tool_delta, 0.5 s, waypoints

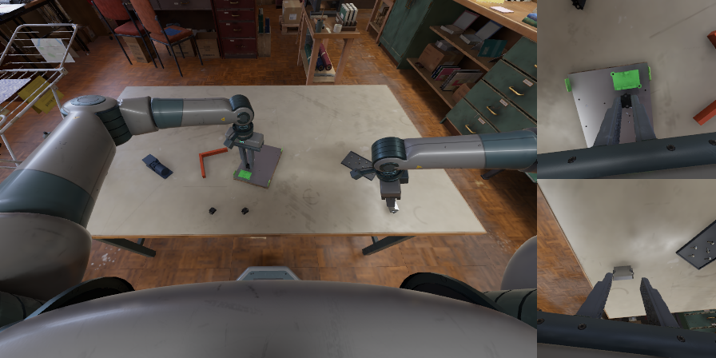R 432 566 299, 51 86 0, 21 -13 97, 51. L -85 597 469, 0 100 0, -95 0 31, 18. Base. Head -1 57. Camera 648, 0 84 55, 100 0 0

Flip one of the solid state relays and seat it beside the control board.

R495492553499482474502 L500500500500500500498 B500500500 E499500
